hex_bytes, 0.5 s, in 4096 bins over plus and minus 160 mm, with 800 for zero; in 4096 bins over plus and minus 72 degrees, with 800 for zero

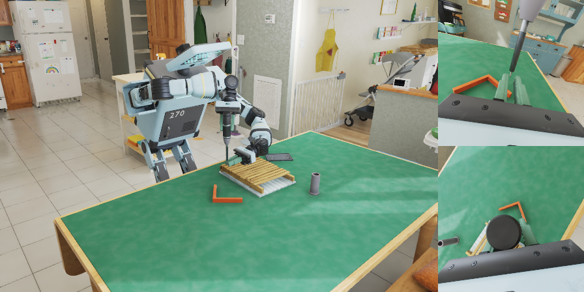R 33 503 1461, -7 86 -51, -99 1 15, 36. L 44 680 1472, -80 16 -57, -58 0 81, 13. Base. Camera 804, 0 37 93, 100 0 0

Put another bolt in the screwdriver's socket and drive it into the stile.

7D86F278D8EB7A1640C296BF8025496FC6B386DECA800800800
